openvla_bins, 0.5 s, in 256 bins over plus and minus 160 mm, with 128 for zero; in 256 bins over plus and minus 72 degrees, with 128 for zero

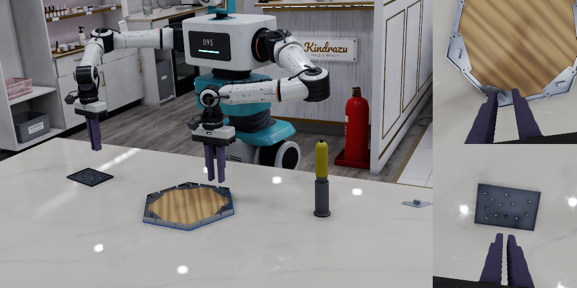R -425 9 1908, 7 94 33, -75 -17 64, 8. L 0 103 1663, 7 94 33, -84 -12 52, 26. Base. Camera 721, -7 -94 -34

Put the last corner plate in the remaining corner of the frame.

128 128 128 128 128 128 18 212 119 123 126 103 119 51 128 128 128
